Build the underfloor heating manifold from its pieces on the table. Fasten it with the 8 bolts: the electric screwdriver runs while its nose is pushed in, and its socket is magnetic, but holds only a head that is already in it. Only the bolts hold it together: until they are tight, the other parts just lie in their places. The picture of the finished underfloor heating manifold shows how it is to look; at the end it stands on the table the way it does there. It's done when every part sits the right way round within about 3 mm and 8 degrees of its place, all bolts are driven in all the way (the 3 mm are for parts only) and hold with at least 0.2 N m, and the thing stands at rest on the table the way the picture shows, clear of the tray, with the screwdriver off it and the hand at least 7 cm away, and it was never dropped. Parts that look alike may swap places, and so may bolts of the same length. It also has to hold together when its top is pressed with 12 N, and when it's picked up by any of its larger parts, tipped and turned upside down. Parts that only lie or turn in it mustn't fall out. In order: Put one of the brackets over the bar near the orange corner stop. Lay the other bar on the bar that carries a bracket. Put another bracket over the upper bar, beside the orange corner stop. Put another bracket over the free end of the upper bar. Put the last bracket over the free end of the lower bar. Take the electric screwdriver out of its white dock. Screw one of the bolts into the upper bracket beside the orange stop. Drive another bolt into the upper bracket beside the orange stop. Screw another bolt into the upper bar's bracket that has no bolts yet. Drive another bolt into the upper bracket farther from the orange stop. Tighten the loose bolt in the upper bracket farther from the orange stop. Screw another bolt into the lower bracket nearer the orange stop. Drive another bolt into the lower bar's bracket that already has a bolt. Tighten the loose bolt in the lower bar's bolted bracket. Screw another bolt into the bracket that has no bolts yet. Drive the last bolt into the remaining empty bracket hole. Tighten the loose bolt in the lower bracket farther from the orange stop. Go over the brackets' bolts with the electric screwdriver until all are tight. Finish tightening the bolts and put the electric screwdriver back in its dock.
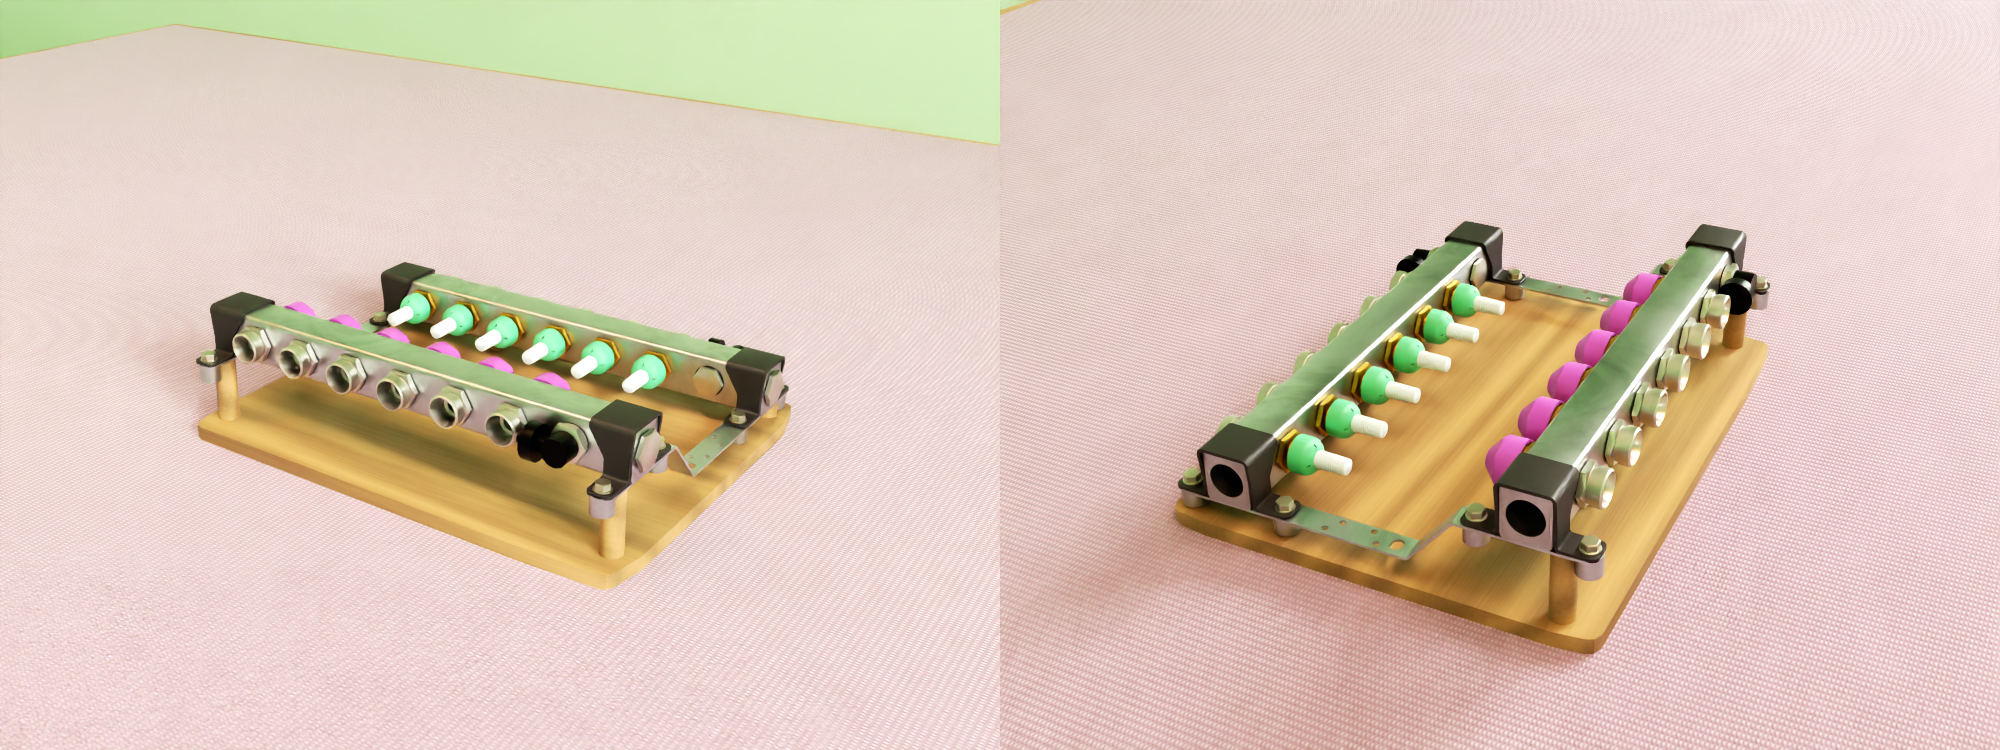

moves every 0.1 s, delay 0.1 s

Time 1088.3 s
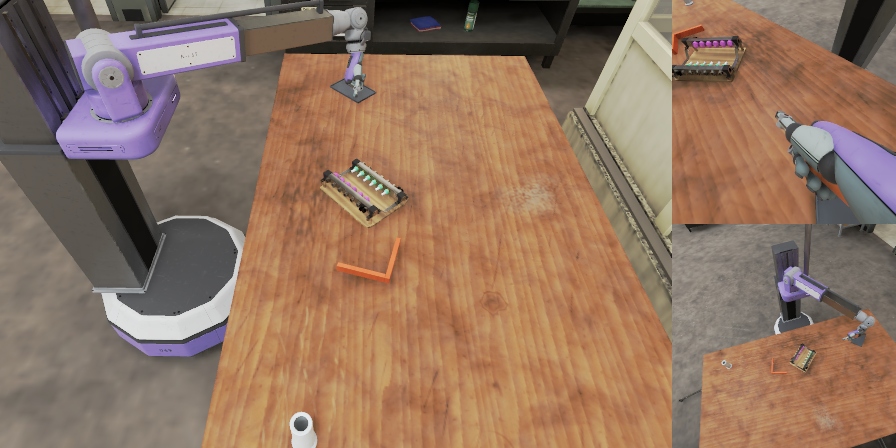C549 R526706579566571477427553457000t564595580i522531563m505528564r489529568l473537572e491654592

hold
hold
hold
hold
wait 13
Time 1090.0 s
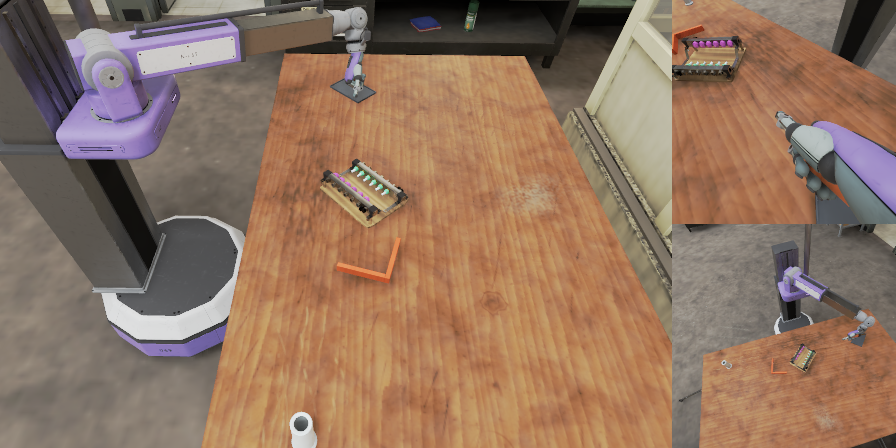C549 R526706579566571477427553457000t564595580i522531563m505528564r489529568l473537572e491654592

hold
hold
hold
hold
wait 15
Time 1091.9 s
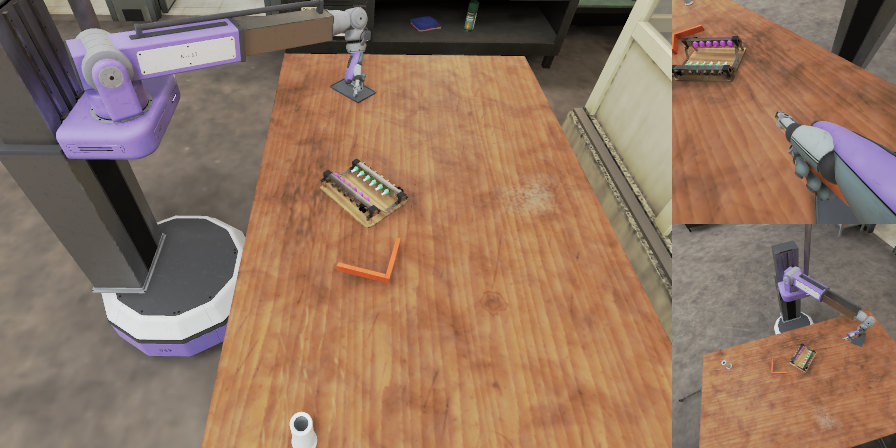C549 R526706579566571477427553457000t564595580i522531563m505528564r489529568l473537572e491654592

hold
hold
hold
hold
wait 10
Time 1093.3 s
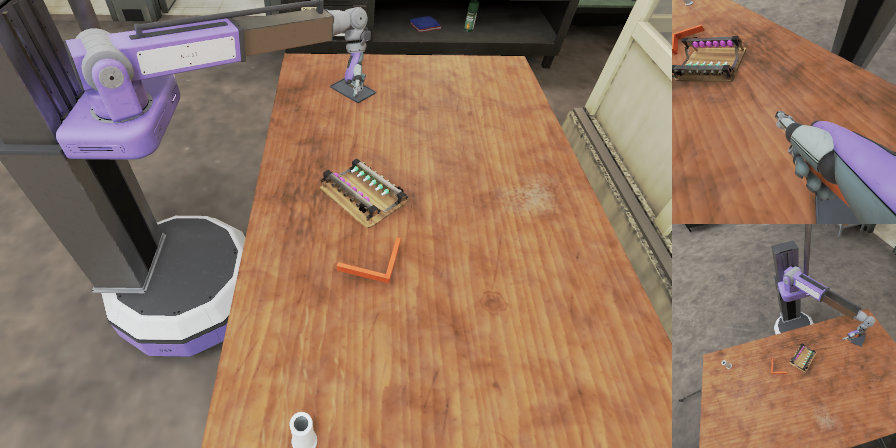C549 R526706579566571477427553457000t564595580i522531563m505528564r489529568l473537572e491654592

hold
hold
hold
hold
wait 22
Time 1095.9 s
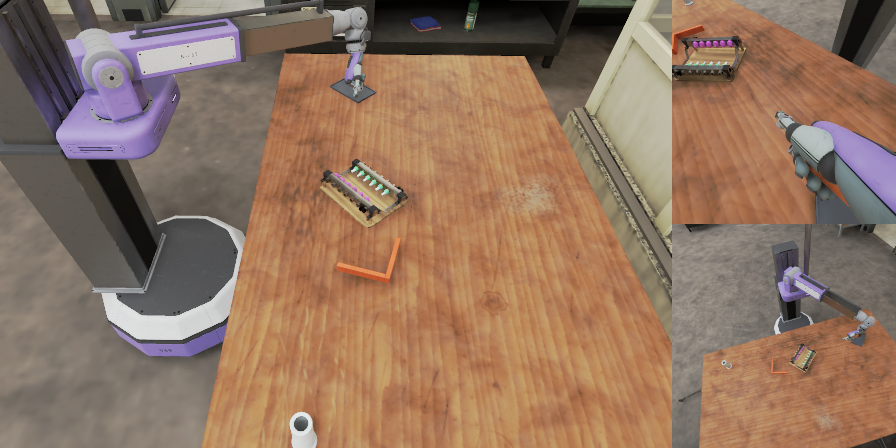C549 R526706579566571477427553457000t564595580i522531563m505528564r489529568l473537572e491654592

hold
hold
hold
hold
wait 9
